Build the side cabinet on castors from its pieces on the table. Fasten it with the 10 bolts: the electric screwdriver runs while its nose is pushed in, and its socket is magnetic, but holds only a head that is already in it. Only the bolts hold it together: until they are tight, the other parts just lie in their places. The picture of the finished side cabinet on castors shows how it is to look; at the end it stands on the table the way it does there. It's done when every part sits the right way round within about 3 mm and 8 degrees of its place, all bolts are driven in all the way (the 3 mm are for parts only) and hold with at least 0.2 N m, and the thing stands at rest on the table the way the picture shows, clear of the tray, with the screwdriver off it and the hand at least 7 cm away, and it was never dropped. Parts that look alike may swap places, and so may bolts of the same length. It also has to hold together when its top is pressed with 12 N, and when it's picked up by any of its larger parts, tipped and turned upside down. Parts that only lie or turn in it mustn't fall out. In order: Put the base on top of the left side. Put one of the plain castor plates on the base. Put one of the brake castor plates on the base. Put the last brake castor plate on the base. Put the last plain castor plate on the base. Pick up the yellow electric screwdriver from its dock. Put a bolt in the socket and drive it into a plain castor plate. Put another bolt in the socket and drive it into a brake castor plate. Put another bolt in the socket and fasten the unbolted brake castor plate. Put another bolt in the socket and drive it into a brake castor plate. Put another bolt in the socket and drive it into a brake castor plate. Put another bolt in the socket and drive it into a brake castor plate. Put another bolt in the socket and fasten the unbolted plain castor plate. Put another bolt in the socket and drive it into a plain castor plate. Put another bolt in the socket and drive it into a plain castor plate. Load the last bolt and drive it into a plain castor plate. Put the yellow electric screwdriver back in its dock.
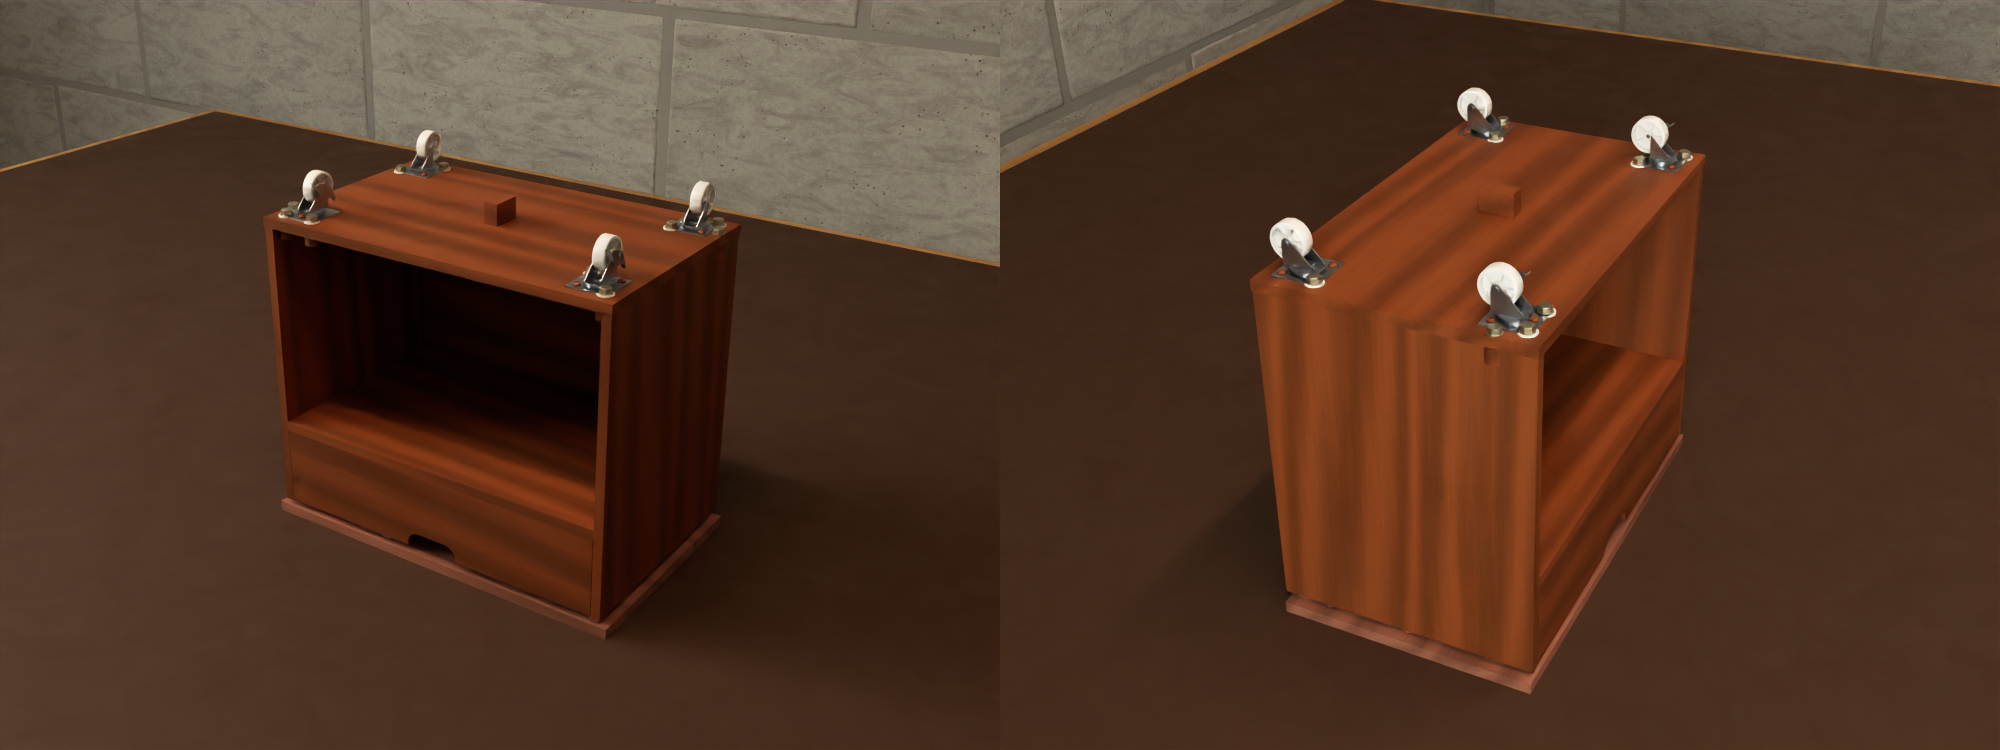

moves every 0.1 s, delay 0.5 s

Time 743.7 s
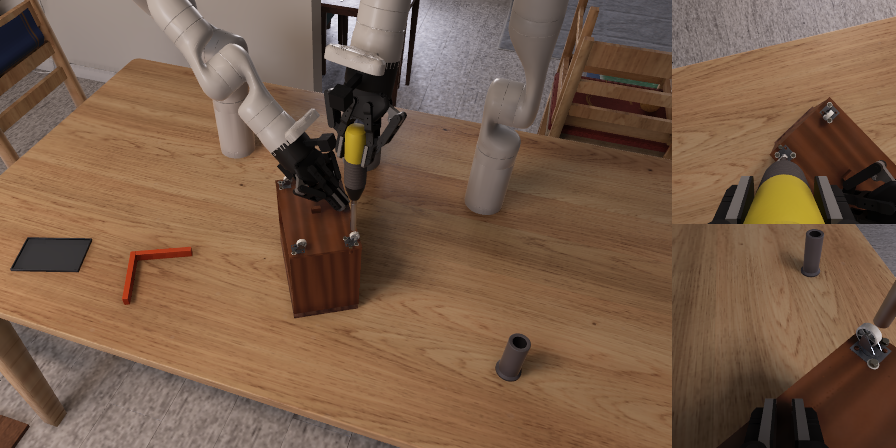C545 R508690453565567464451500413009e404584509 L514641429484595475415499552037e593565492

R466490511507500511500 L541512476500486499500
R463492512507500512500 L541514477500486499500
R458493513508500513500 L542514477500486500500
R455494514509500514500 L542514478500486500500
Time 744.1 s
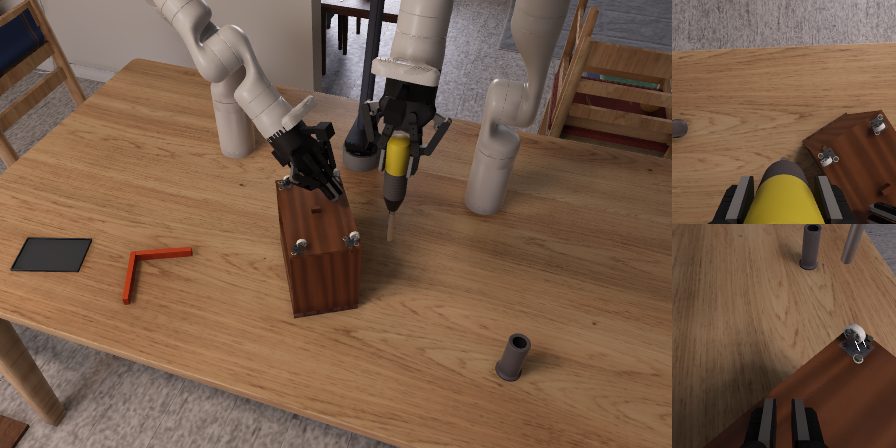C545 R504683454560572466451500413009e405579518 L531642420490596474406499534037e595564496

R454496515509499515500 L541514477499485500500
R453497516509499515500e509495511 L540515477499486499500
R451498518509500515500 L539515477499486499500
R450499519510500516500 L538517478499486500500
